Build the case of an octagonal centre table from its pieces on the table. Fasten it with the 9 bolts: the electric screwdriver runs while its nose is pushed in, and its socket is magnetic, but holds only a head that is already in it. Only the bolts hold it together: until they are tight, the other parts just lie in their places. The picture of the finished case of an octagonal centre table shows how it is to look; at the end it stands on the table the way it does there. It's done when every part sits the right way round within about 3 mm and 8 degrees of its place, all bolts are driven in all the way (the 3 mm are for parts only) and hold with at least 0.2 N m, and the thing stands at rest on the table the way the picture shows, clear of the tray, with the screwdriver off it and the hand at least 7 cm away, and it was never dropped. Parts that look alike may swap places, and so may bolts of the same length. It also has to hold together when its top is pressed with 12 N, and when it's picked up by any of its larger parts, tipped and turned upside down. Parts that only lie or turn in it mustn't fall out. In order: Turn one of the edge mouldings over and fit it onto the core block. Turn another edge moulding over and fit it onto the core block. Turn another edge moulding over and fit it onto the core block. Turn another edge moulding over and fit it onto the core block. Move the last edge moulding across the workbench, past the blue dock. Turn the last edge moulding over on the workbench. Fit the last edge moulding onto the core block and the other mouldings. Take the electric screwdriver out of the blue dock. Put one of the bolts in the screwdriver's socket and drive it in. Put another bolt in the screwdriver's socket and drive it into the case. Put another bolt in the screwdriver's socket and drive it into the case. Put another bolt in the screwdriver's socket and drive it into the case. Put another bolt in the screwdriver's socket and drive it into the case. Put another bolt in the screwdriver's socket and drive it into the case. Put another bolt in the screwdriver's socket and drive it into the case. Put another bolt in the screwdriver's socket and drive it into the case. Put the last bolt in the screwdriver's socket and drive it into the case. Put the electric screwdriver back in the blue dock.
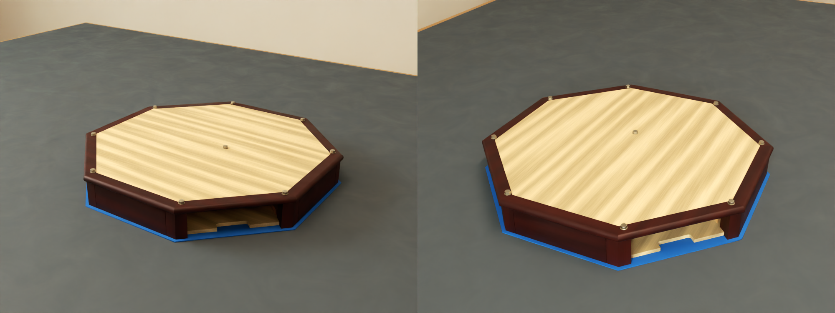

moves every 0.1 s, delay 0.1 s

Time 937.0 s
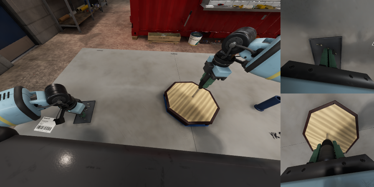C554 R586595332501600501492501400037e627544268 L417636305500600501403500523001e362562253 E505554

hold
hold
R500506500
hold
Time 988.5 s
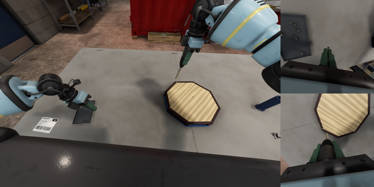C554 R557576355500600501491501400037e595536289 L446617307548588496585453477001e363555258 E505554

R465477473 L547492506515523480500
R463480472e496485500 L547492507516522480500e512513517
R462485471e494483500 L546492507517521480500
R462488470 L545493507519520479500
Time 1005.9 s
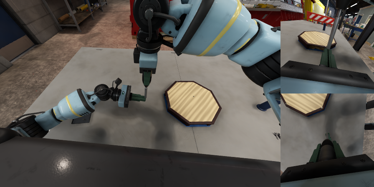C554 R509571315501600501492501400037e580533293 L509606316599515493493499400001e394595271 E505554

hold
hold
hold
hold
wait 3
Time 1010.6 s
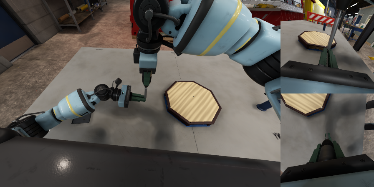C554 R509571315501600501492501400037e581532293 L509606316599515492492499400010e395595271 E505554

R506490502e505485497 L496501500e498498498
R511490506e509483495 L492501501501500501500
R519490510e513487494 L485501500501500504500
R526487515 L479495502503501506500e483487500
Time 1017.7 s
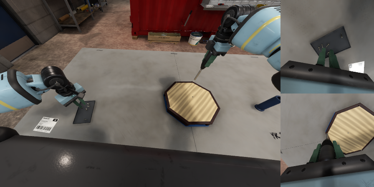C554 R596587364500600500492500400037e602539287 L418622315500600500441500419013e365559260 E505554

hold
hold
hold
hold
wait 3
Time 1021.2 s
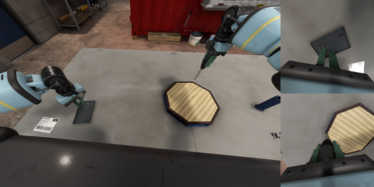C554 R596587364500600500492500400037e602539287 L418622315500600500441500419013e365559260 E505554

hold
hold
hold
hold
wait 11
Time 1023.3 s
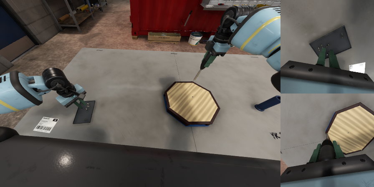C554 R595588364500600500492500400037e601539287 L418626315500600500443499418016e365560260 E505554

R497505501 L497523501500498500495
R499504500 L498518500
R500502500 L499512500
R500501500 L499507499
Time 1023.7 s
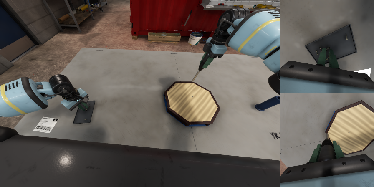C554 R595590364500600500492500400037e601540287 L417635316499600499444499417011e366563260 E505554

L500503499
hold
R500499499
L500501500500500500489
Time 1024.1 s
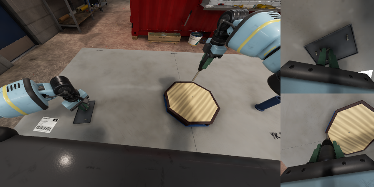C554 R594591364500600500492500400037e601540287 L417635316500600500444499417011e366563260 E505554

hold
hold
hold
hold
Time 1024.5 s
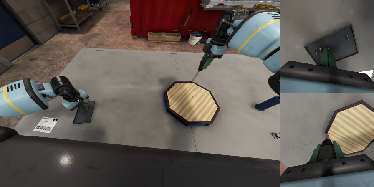C554 R595591364500600500492500400037e601541287 L417635316500600500444500417001e366563260 E505554

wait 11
R500499501
R499500501
R499500501
hold
hold
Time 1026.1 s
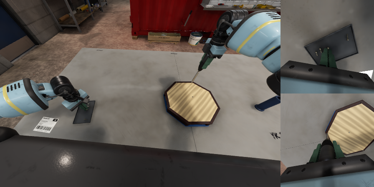C554 R594591364500600500492500400037e600541288 L417635316500600500444500417001e366563260 E505554

R500500500
hold
R500500499
hold
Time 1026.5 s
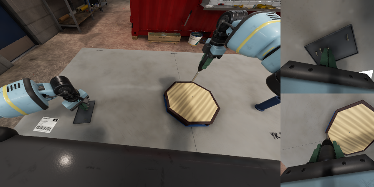C554 R594591364500600500492500400037e601541287 L417635316500600500444500417001e366563260 E505554

hold
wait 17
R500500500
R500501500
R500501500
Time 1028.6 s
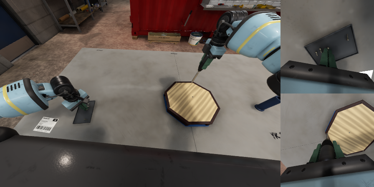C554 R595592364500600500492500400037e601541287 L417635316500600500444500417001e366563260 E505554

R500501500
R500501499
R500501499
hold
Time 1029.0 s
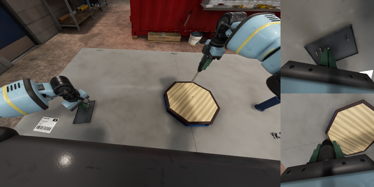C554 R595593364500600500492500400037e602542287 L417635316500600500444500417001e366563260 E505554

hold
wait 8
R500500500
R500502500
R499503500
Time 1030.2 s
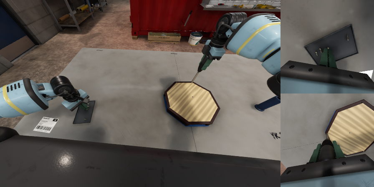C554 R595593364500600500492500400037e601542287 L417635316500600500444500417001e366563260 E505554

R500504500
R500505500
hold
R500505500
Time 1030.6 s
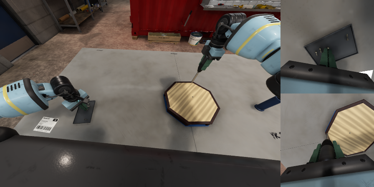C554 R595593364500600500492500400037e601542287 L417635316500600500444500417001e366563260 E505554

hold
R500505501
hold
R499505500
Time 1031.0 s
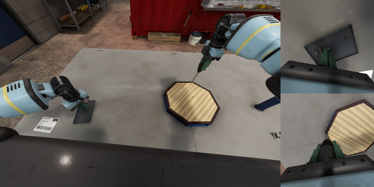C554 R595594364500600500492500400037e601542288 L417635316500600500444500417001e366563260 E505554

hold
R500506499
hold
hold
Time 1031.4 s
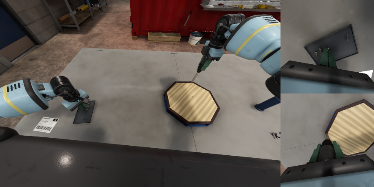C554 R595594364500600500492500400037e602542287 L417635316500600500444500417001e366563260 E505554

R501505500499500500500
hold
R501506500
R500506500
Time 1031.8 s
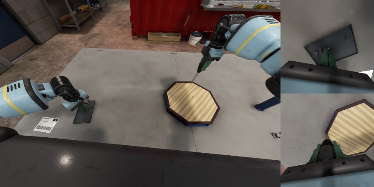C554 R595594364500600500492500400037e601542287 L417635316500600500444500417001e366563260 E505554

hold
hold
R500506500
hold
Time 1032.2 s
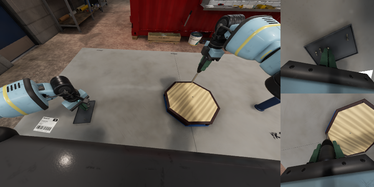C554 R595594364500600500492500400037e601542288 L417635316500600500444500417001e366563260 E505554

hold
hold
hold
R500506500
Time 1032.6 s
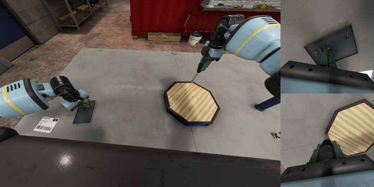C554 R595595364500600500492500400037e601542288 L417635316500600500444500417001e366563260 E505554

hold
hold
R500506500
hold
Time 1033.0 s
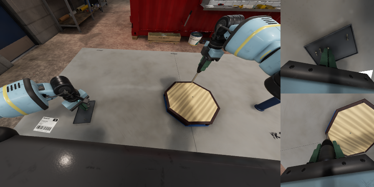C554 R595595364500600500492500400037e601543288 L417635316500600500444500417001e366563260 E505554

hold
R500506500
hold
hold
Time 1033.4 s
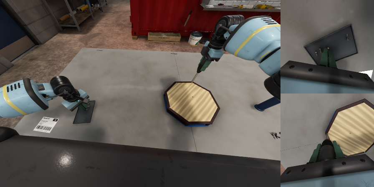C554 R595595364500600500492500400037e601543288 L417635316500600500444500417001e366563260 E505554

hold
R500506500
hold
R500506499
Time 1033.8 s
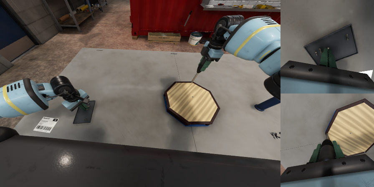C554 R595595364500600500492500400037e601543288 L417635316500600500444500417001e366563260 E505554

hold
R501506500
hold
R500506500
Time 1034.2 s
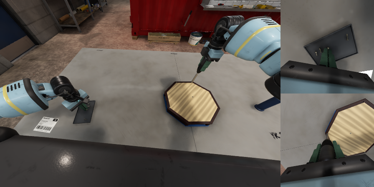C554 R595595364500600500492500400037e601543288 L417635316500600500444500417001e366563260 E505554

hold
hold
Re500509500 L500501500
hold
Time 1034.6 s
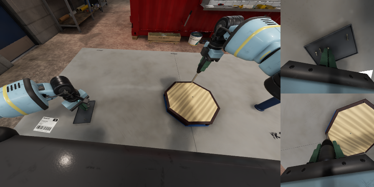C554 R595595364500600500492500400037e601544288 L417635316500600500444500417001e366563260 E505554

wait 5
R500507500
hold
R500506500
hold
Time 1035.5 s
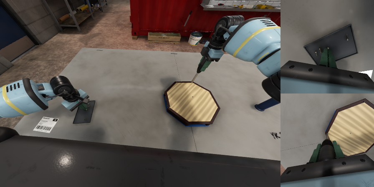C554 R595595364500600500492500400037e601544288 L417635316500600500444500417001e366563260 E505554

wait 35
L500499500
R500505500 L501496501500499499500
R501503500 L507491501500498496500
R500500500 L514486501499498493500
R499496499 L523482501498496490500
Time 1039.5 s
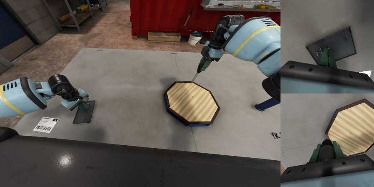C554 R595594364500600500492500400037e601544288 L420631316505600499446502416001e366562260 E505554

R498490498 L532478501498495486500
R495482496 L541478500497494481500
R490473494 L548479499496492478500
R484472491 L552482499495492476500e505505507
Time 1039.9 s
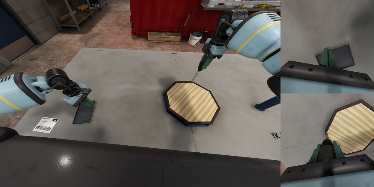C554 R592588363500600500492500400037e602541287 L437622316531595497457511411001e367563261 E505554

R479472488 L555485500495492476500
R473473484 L555487501494492476500
R467474481 L556487501493493476500
R463477478 L556488501493494476500
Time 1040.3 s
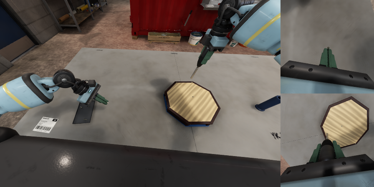C554 R581576356501600500492500400037e605536285 L461615316564577494472515405001e371568265 E505554

R459481477 L556491501492494476500
R457485477e498488499 L556492501492494476500
R456487478 L555492500491495477500
R457489477e493489502 L553492500491495478500
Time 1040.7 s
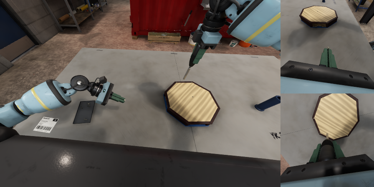C554 R562569346501600500492500400037e605533285 L486612317587549492485510402001e380581270 E505554

R458493476e493486502 L551494500491496478500
R459492477 L543494501493497481500e528531502
R458492477 L534494500494498485500
R457492478 L523494501496498489500
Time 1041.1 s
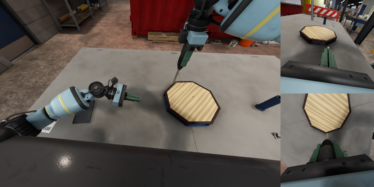C554 R544565336501600500492500400037e600527286 L505608317597521492492502400001e393594271 E505554

R457498477 L515500499497499493500
R457497477 L508499500
R457498477 L503500500500500499500
R460500478 L500500500
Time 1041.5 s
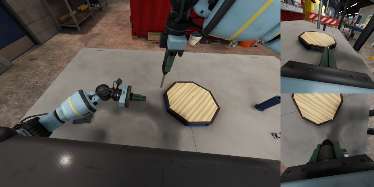C554 R525565326501600500492500400037e591526290 L510608317599515493493499400001e397598271 E505554

R463502480
R470504483
R478506487
R486505492
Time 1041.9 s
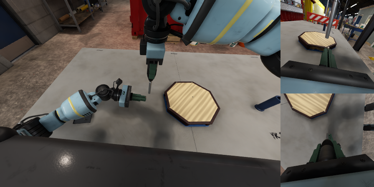C554 R511567318501600500492500400037e582526292 L509608317599514493493499400001e397598271 E505554

R493503496
R497502498
hold
hold
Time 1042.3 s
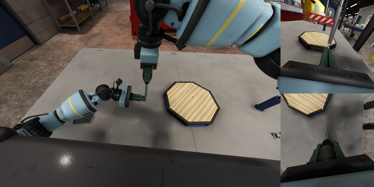C554 R509568317500600500492500400037e581526293 L509608317599515493493499400001e397598271 E505554

hold
R500499500501500500500
hold
R500499500500500500500
hold
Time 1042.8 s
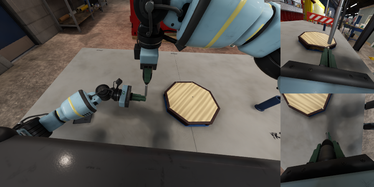C554 R509568317500600501492501400037e581526293 L509608317599515493493499400001e397598271 E505554

hold
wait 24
R500501499
R500504499
R500506499
